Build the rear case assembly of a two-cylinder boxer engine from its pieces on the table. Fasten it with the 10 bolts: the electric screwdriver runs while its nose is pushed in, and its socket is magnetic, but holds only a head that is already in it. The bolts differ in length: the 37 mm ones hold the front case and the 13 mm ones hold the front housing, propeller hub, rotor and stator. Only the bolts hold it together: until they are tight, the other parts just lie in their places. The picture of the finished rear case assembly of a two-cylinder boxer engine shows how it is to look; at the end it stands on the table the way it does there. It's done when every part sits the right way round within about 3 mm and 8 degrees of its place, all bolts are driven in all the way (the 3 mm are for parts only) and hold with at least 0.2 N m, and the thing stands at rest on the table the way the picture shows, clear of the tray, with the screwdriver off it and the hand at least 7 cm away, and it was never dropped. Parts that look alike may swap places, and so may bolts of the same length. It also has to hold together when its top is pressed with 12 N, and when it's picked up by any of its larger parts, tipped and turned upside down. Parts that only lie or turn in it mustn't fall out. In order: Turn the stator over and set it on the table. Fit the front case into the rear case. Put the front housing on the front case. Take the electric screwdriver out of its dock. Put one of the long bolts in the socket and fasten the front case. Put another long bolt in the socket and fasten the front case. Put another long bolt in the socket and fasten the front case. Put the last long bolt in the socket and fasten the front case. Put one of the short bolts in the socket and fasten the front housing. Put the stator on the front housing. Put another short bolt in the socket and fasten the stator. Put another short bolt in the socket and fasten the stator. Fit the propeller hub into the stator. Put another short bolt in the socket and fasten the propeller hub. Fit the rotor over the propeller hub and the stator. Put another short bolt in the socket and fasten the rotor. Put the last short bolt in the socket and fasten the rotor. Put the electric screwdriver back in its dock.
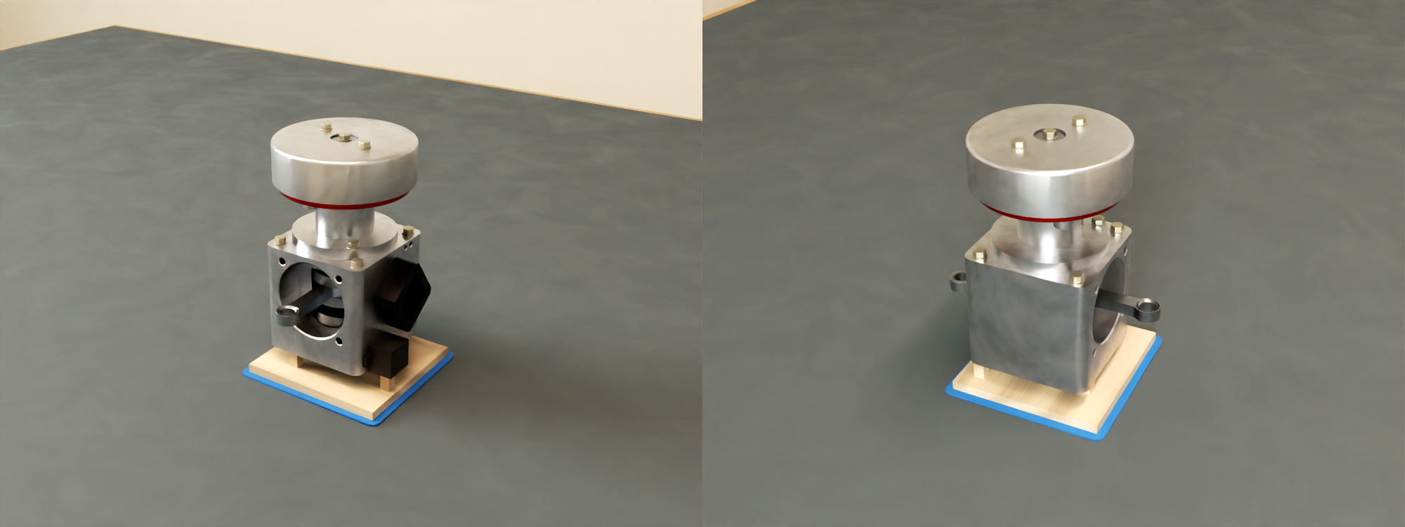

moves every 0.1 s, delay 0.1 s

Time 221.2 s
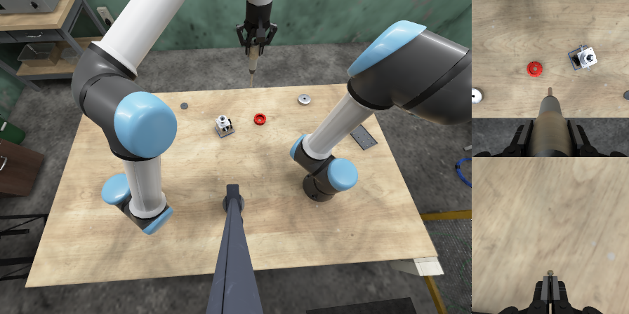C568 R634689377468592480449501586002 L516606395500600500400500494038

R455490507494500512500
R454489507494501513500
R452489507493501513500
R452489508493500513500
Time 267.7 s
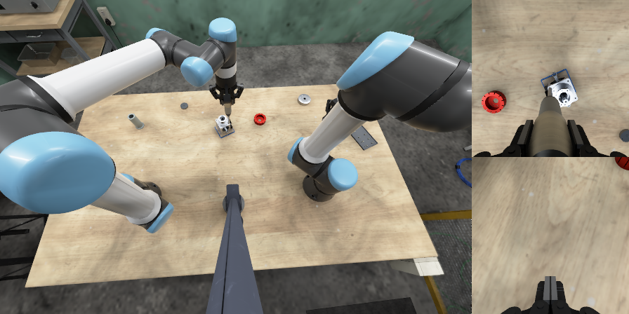C568 R616686376461590479457503590000 L490646371500600500400500494038

R513503497502501497500 L500492500
R522504495503501494500 L500484499
R530506494504501492514 L501476500
R537507493505501490507 L502470503
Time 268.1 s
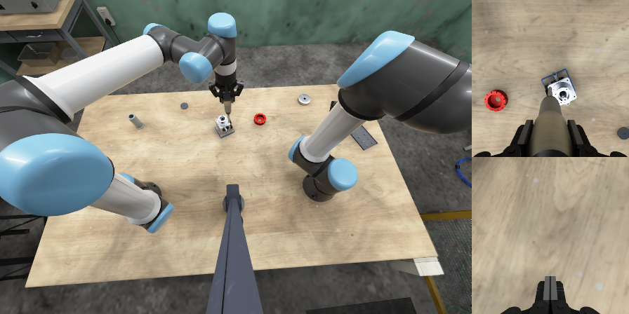C568 R624687375466592482458502591000 L491642371500600501400500494038

R541508492505501489500 L505466505
R542509491505501489500 L508462506
R543510491505502489504 L510459508
R542509492506502488500 L511458511
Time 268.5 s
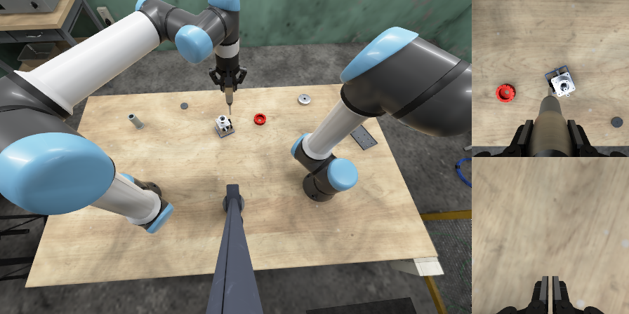C568 R642691371480598490460501592004 L493626373500600501400500494038

R541508492505501488500 L515462514
R537507493504501490500 L519471519
R529507494504501492500 L524482523
R520505496503501494500 L528490526
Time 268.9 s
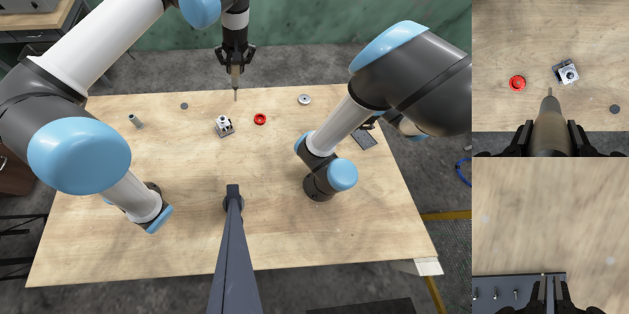C568 R658695368494600498462500593007 L500612380500600501400500494038

R512502498502500496500 L530493527
R505501499500500498500 L528493525
L524492521
L516494514
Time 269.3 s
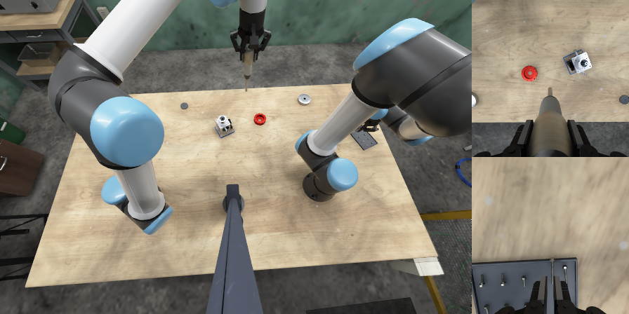C568 R663696367499600500462500593007 L513608392500600500400500494038

L509496508
hold
hold
hold
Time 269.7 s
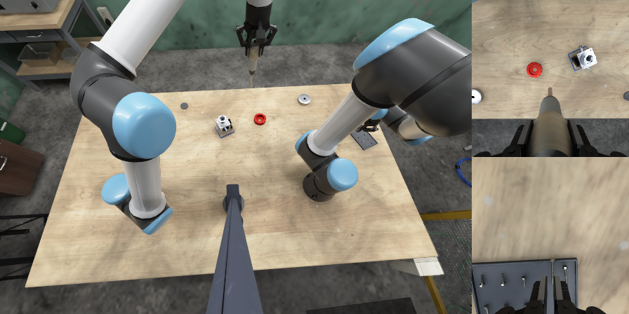C568 R663696367499600500462500593007 L516607395500600500400500494038

L500498501
hold
hold
hold
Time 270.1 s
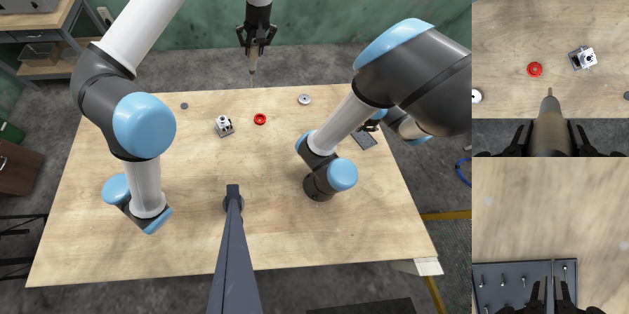C568 R663696367499600500462500593007 L516607395500600500400500494038

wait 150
R502503501
R504507503
R505511504500499500500
R505512504
R504509503
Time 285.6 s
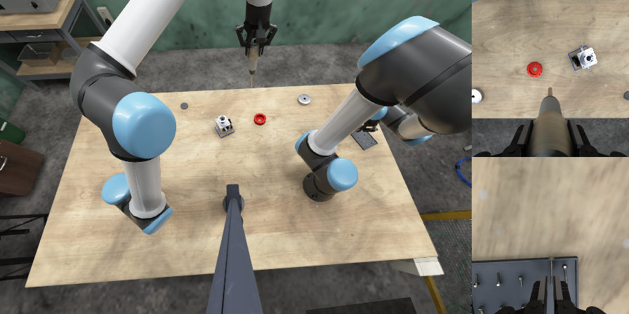C568 R664698368499600500462500592007 L516607395500600501400500494038

R502504501
R500502500
R500503500
R500503500
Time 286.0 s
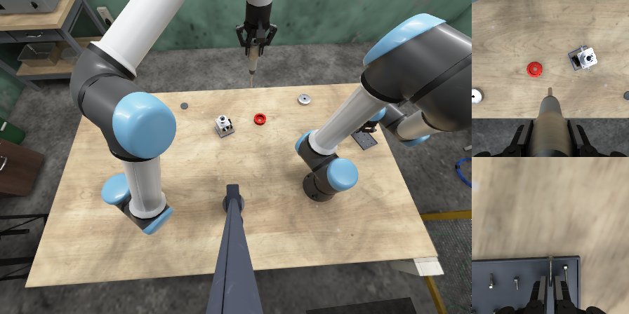C568 R665701369499600500462500592007 L516607395500600500400500494038

R500503500
hold
R499502500
R497501499
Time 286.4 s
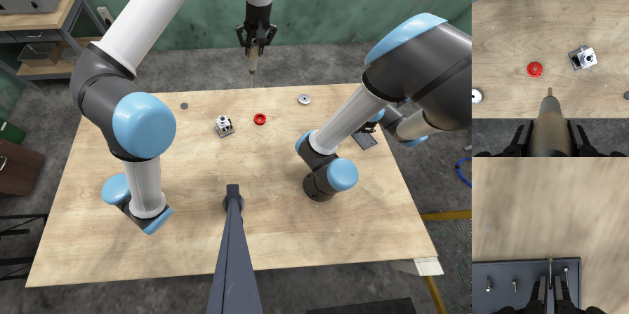C568 R665702369499600500462500592007 L516607395500600500400500494038

R494500497
R493500497
R494500498
R497500499
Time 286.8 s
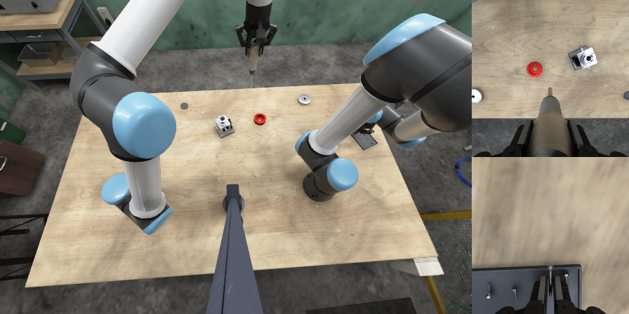C568 R663703368499600500462500592007 L516607395500600500400500494038

hold
R499501499
hold
hold
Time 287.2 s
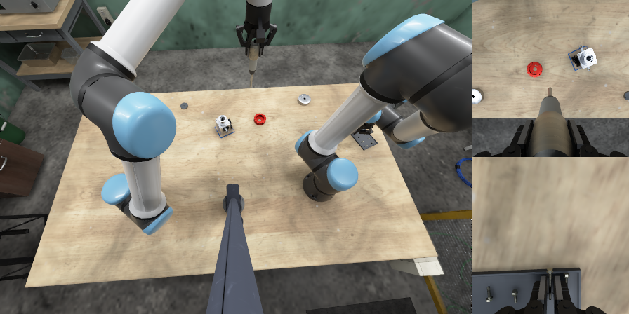C568 R662703368500600500462500592007 L516607395500600500400500494038

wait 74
R500500500
hold
hold
hold
hold
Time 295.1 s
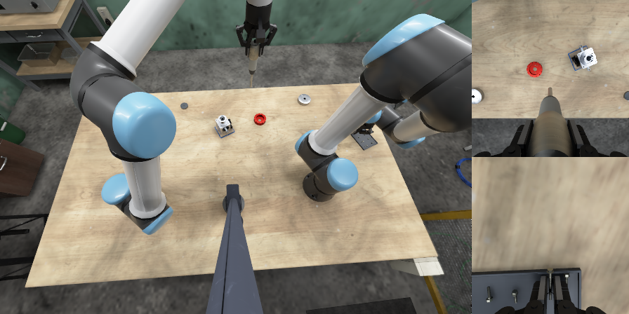C568 R663703368499600500462500592007 L516607395500600500400500494038

hold
hold
hold
R500500500500500500493
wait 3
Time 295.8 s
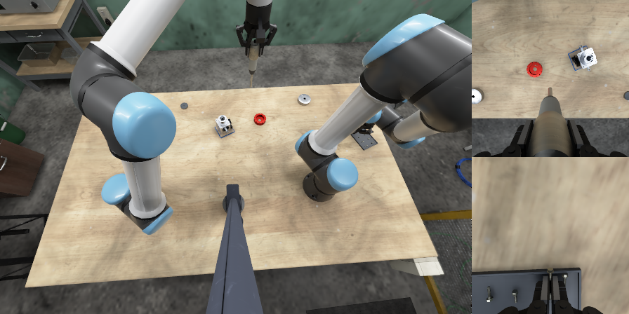C568 R663703368499600500462500592002 L516607395500600500400500494038

hold
hold
hold
hold
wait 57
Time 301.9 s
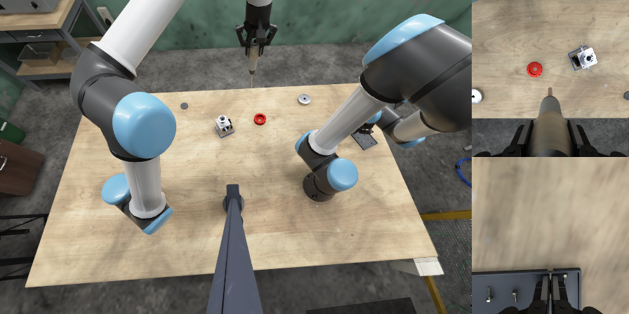C568 R663703368499600500462500592002 L516607395500600500400500494038

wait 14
R500498500
R500495500
R495490501500500501500
R487486502499499503500
